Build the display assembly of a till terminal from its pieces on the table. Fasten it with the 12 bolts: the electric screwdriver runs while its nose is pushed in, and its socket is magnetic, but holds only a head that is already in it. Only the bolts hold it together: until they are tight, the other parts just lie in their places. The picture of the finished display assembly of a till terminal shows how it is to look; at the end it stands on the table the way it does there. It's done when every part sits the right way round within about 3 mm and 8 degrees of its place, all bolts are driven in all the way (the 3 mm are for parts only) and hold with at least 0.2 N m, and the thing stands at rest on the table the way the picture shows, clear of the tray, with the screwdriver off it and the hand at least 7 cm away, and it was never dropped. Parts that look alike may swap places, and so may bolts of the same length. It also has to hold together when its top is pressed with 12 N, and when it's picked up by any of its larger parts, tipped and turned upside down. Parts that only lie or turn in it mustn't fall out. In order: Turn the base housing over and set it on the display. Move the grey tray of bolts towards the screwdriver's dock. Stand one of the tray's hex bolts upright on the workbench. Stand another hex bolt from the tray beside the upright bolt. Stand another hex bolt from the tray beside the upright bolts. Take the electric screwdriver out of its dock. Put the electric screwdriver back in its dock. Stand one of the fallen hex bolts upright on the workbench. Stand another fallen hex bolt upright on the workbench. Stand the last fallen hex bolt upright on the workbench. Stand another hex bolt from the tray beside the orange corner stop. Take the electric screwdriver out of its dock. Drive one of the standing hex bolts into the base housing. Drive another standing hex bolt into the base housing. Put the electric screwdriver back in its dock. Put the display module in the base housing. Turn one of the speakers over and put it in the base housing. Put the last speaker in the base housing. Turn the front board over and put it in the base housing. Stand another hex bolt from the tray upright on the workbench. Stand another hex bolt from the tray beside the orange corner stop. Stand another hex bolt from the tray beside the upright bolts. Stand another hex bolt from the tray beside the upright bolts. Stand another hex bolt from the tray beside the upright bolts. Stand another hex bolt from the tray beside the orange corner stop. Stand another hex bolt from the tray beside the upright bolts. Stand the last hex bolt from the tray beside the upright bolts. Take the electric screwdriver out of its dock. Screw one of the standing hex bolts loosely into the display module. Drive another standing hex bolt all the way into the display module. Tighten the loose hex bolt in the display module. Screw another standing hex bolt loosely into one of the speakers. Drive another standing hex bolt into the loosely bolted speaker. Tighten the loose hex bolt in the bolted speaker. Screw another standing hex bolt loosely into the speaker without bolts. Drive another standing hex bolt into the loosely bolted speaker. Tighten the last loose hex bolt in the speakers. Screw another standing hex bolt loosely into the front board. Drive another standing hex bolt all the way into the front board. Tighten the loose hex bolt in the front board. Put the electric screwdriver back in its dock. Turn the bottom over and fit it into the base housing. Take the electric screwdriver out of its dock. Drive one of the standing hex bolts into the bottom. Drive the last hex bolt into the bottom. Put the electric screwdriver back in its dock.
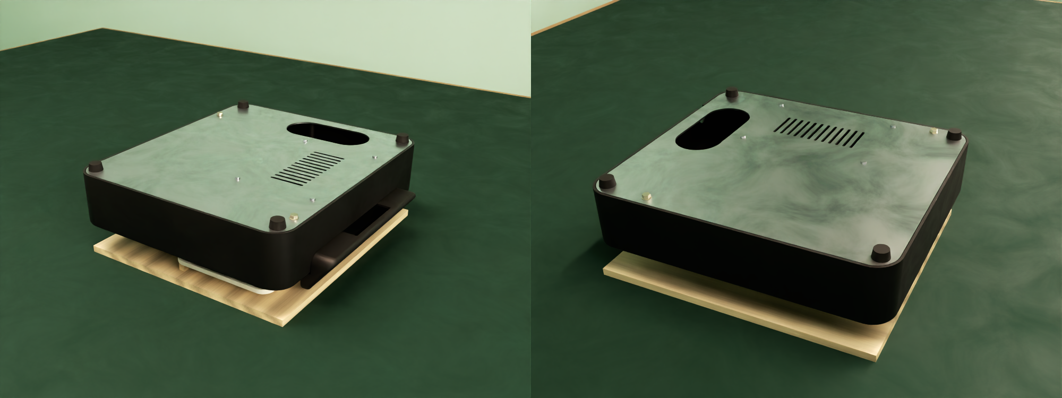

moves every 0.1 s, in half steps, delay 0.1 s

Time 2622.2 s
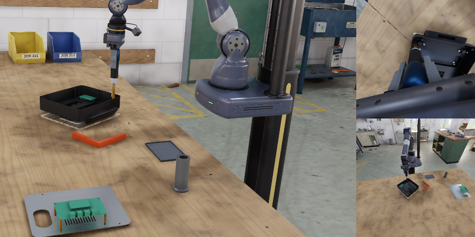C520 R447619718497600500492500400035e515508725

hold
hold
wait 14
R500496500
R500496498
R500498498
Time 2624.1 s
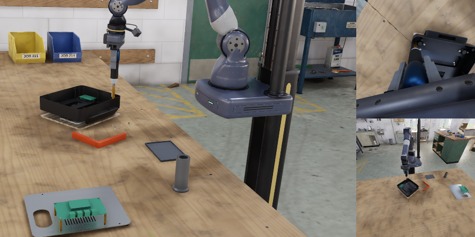C520 R447620718497600500492500400035e515509725

R502500500
R502502500
R502502500
R502504500
hold
hold
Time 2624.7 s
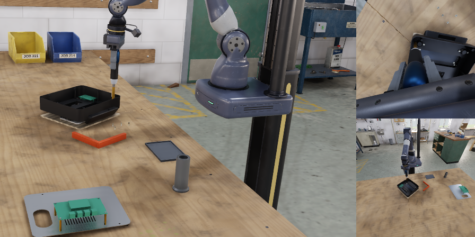C520 R447620718497600500492500400035e514509724

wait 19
R502500502
R500496502
R500494502
hold
R502496502
R502498502
R500500502
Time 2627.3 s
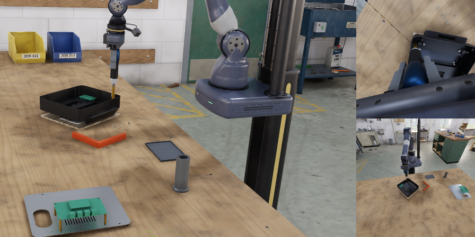C520 R447620718498600500492500400035e515509724

R500502502
R502502502
R502502500500500500500
hold
hold
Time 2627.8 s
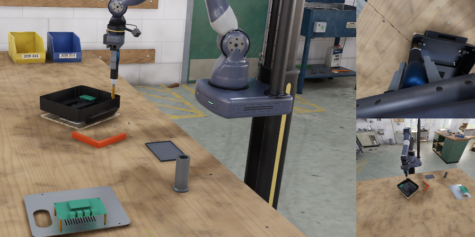C520 R447620718498600500492500400035e514509725

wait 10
R500506500
R500508500
hold
R502506500
hold
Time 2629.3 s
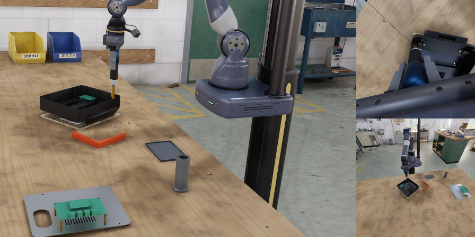C520 R447621718498600500492500400035e514509724

hold
hold
hold
hold
hold
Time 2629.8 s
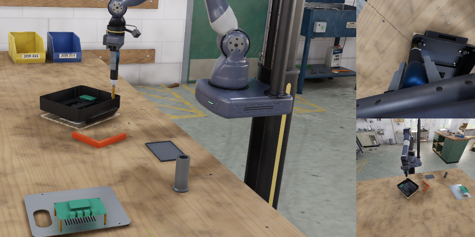C520 R447621718498600500492500400035e514509724

hold
hold
R502504502
hold
hold
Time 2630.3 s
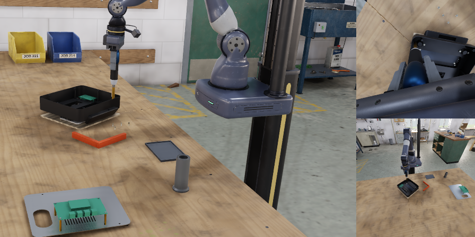C520 R447621718498600500492500400035e514509724

hold
hold
hold
hold
hold
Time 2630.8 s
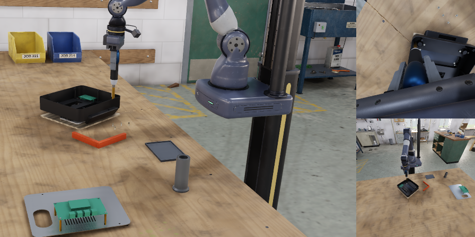C520 R447621718498600500492500400035e514509725

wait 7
R502506500
hold
R502506500
hold
R502508500
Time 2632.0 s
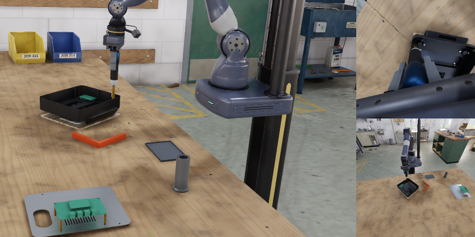C520 R447621718498600500492500400035e514509724

hold
hold
hold
hold
R502506502
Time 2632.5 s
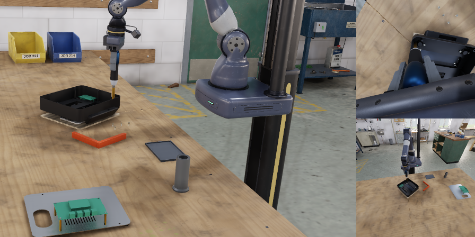C520 R447621718498600500492500400035e514509724

hold
R500506500
hold
hold
hold
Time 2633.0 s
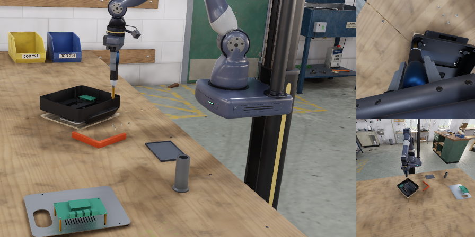C520 R447621718498600500492500400035e513509724

hold
hold
hold
hold
hold
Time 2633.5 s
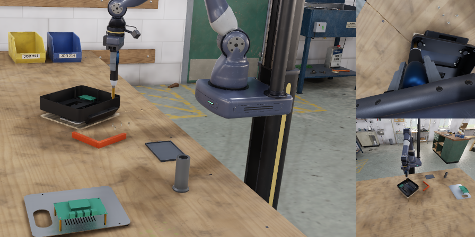C520 R447621718498600500492500400035e513509724

hold
hold
hold
hold
hold
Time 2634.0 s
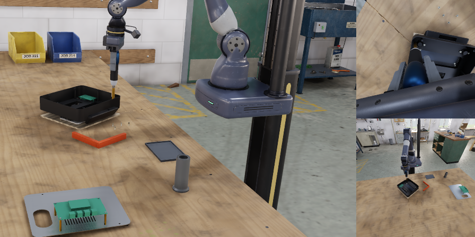C520 R447621718498600500493500400035e513509724

hold
hold
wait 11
R500504502
R496500504498500498500
R490498510494500492500
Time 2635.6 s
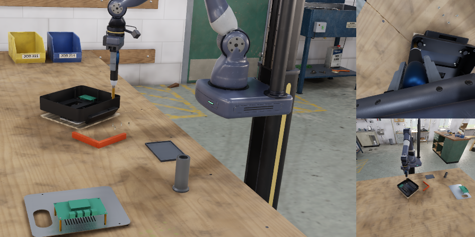C520 R447621718498600500492500400035e513509724

R486500514490500488500
R482502518488500486500
R478504519486500482500
R473506521484500480500
R473508521484500480500
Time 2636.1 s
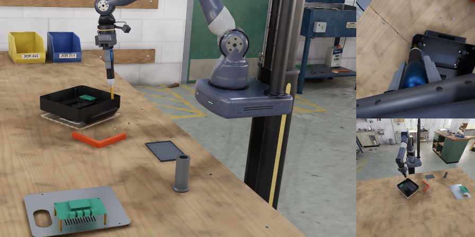C520 R442622722514598488492489401035e505515728

R476508519486500482500
R480508518486502486500
R484508516490502488500
R488506512492500492500
R492500508496500496500
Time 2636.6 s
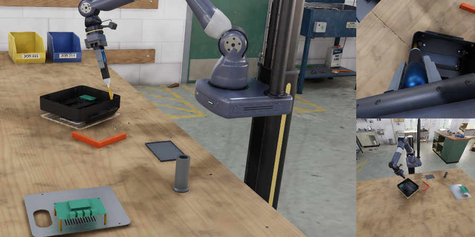C520 R436624727530592475488478403035e491527735

R498494504
R500484500
R504474498
R512468492506500508500
R522464483512500516500
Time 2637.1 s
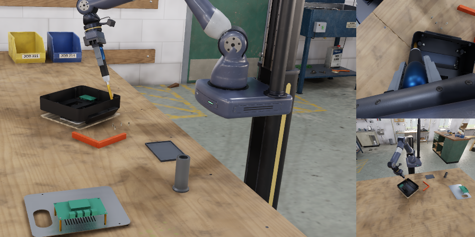C520 R435621728530592475488478403035e491528735

R529460479516500520500
R528464481518500520500
R529464479517500522500
R529462477515500522500
R529464477515500522500
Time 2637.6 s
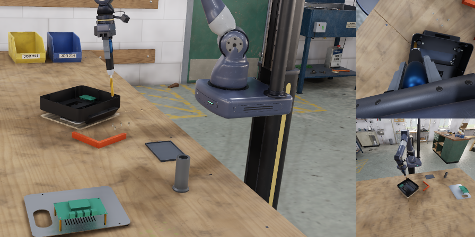C520 R442611722511599490491491401035e507513729

R527470479516500520500
R518480486510500512500
R508490496504500504500
hold
hold
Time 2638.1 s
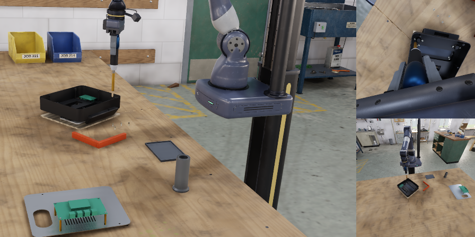C520 R447606718498600500492500400035e521506725

hold
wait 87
R498498496
R494500490
R490510482500502500500
R485522478500504500500
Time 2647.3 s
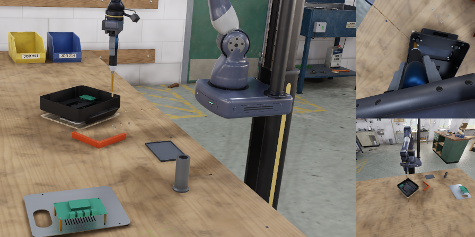C520 R446607717499600500492500400035e519506725

R485530478500504500500
R486534480500504500500
R492530488
R500522496
R504510498
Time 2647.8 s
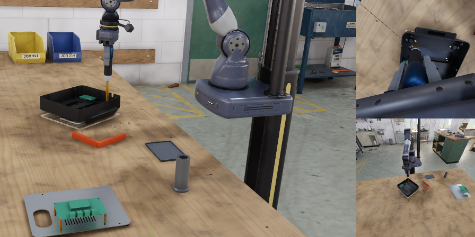C520 R442616711499600500488500401035e512510722

R502500500
hold
hold
hold
hold
hold
hold
R502498500
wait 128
R502500502
R504504502
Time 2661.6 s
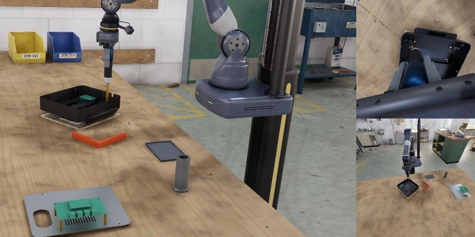C520 R442617711499600500488500401035e512511722

R506506502
R504506500
R504506500
R502504500
R502502502
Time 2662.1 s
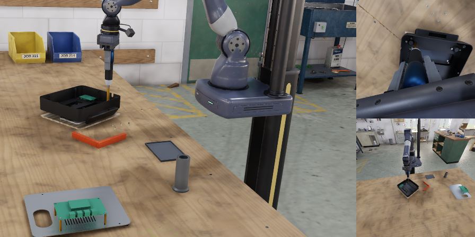C520 R443619711499600500488500401035e511511722

R502502502
R502504502
R502506502
R500508502
R500508500
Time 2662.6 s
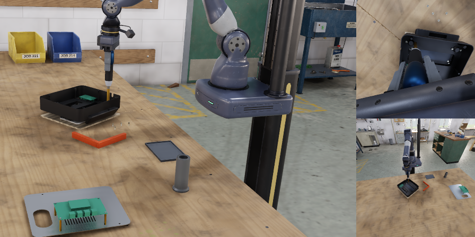C520 R443620711499600500488500401035e511511722

R500508500
R502508500
R502508500
hold
R502506502
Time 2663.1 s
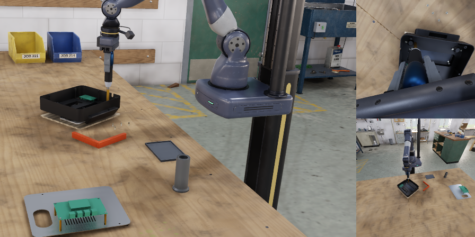C520 R443621711499600500488500401035e510512721

R502506502
hold
hold
hold
hold
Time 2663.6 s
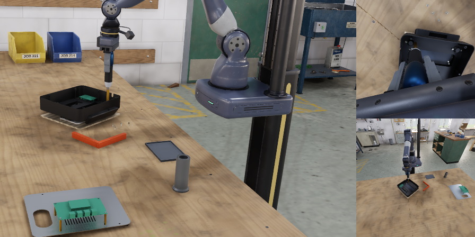C520 R443622711499600500488500401035e510512721

R502506500
hold
hold
hold
hold
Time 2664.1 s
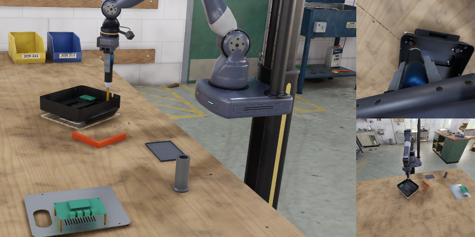C520 R443622711499600500489500401035e510512721

hold
hold
hold
hold
hold
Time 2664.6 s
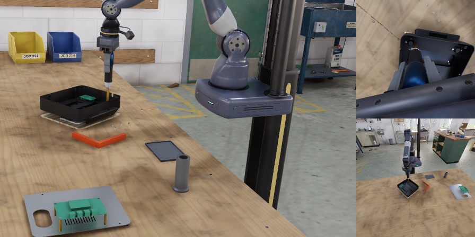C520 R443622711499600500488500401035e510512721

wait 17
R500502500502500498500
R496500498504500496500
R492500492510500492500
R486502486514500490500
R482506482518500486500
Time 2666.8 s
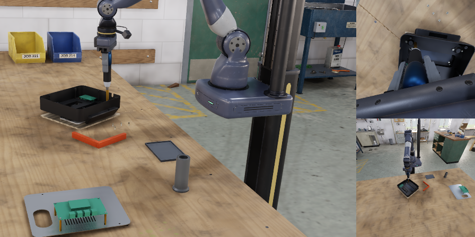C520 R441621709503600505489505401035e508513720

R480508480522500487500
R483510478522500487500
R483510478522500487500
R484512480520500486500
R486512482518500488500
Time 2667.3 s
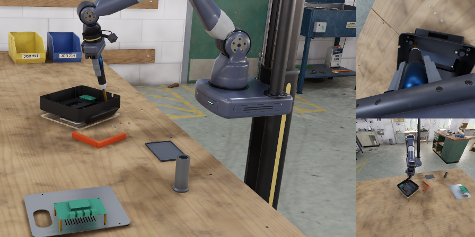C520 R436623702518595524490526404035e497524711

R490510486514500490500
R494506490510498492500
R498500496
R500494500502500500500
R502484502
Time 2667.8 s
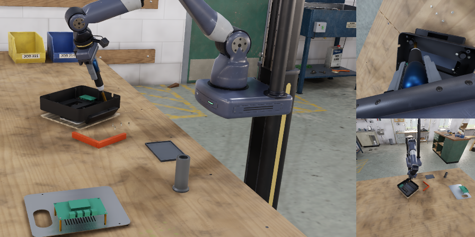C520 R433624699525591533493536407035e490533705

R504472504498500502500
R512464514490500508500
R517460524482500516500
R523458529478500517500
R525460527478500517500
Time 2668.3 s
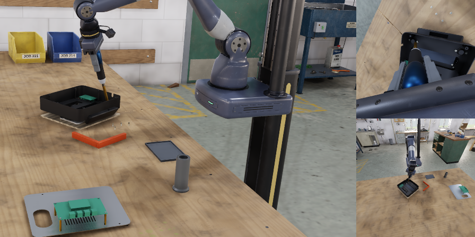C520 R436616702517596524491526404035e497524709

R525462527478500517500
R525464529478500517500
R523466529478500515500
R519472526482500514500
R512484516490500508500
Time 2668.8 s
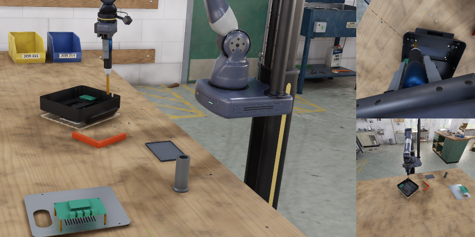C520 R442607710501600503488503401035e513510720

hold
hold
hold
R502496500
hold
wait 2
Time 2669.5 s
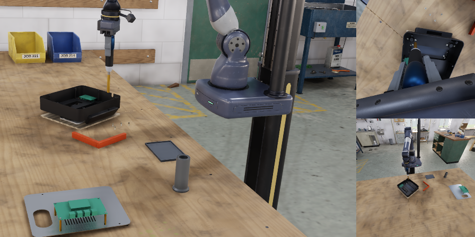C520 R443606711499600500488500401035e517507722

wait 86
R502496498
R504496488500496500500
R511494470500490500500
R517496448498484500500
R524498427498478500500
R528498415500474500500
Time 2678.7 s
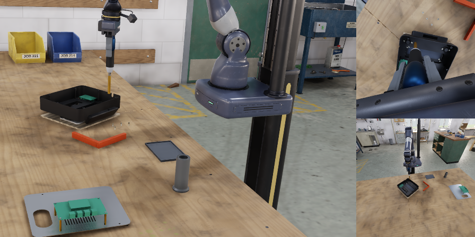C520 R445606704499600500495500400035e518507720

R528500409500472500500
R526506413500474500500
R522520425498478500500
R513542448498484500500
R507560472500490500500
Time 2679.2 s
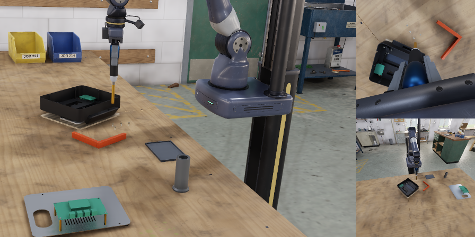C520 R451608681499600500519500402035e519508711

R504566492
R502558502
R500536504
R500518504
R502506504
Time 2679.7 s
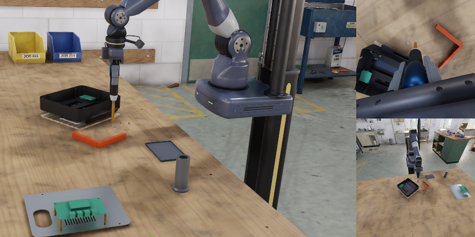C520 R452624677499600500524500403035e512513706

hold
hold
hold
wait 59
R504498500
R508502498
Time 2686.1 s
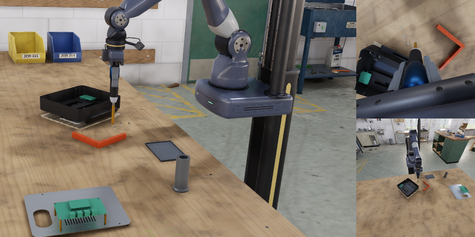C520 R452625677499600500523500403035e512513706

R512504498500498500500
R512504500
R508502500498498500500
R504502500498498500500
R502500500500498500500
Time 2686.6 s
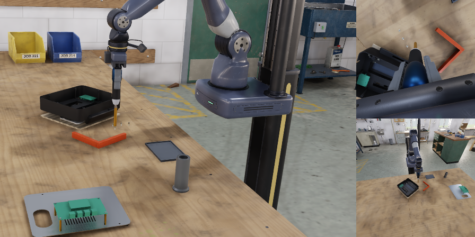C520 R454627676499600499525500403035e512513706

hold
R500498502
hold
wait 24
R502498502
R502500502
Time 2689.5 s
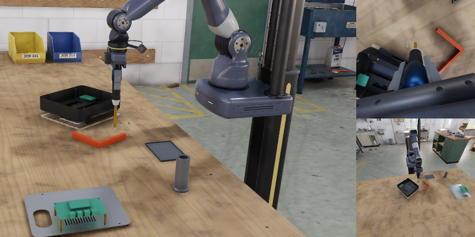C520 R454627676499600500526500403035e512514705

hold
hold
hold
hold
hold
hold
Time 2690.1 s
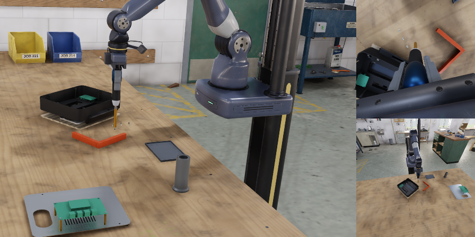C520 R454628676499600500526500403035e512514705

hold
hold
hold
hold
hold
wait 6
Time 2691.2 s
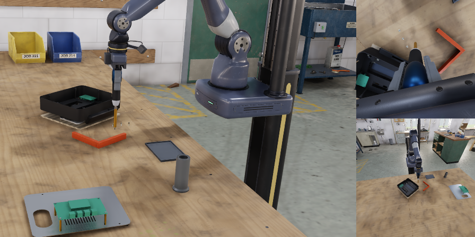C520 R454628676499600500526500403035e512514705

hold
R502498502
R502500502
hold
R502498500
R502492500
R502484500
R500464500
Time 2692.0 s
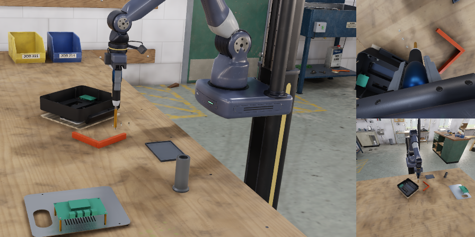C520 R455628676499600500526500403035e512514705

R498440500
R498430500
R502436500
R504458500
hold
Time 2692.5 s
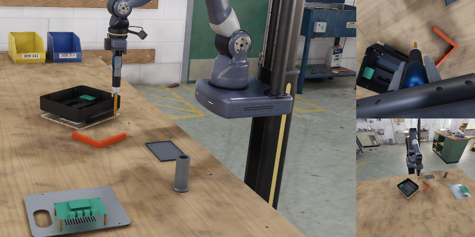C520 R454614676499600500526500403035e518509708

R500496502
R500498502
hold
hold
hold
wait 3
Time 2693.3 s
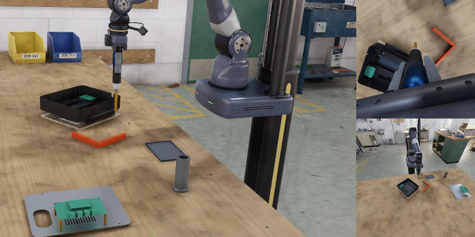C520 R454612676499600500526500403035e519509709

hold
hold
hold
hold
hold
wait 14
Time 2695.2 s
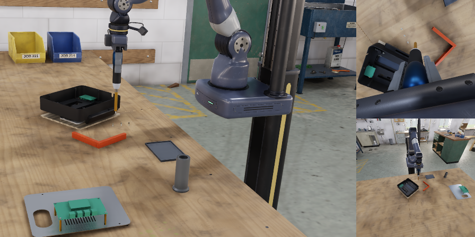C520 R454612676499600500526500403035e519509709

hold
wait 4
R502488504
R500478508
R493470522
R485468538
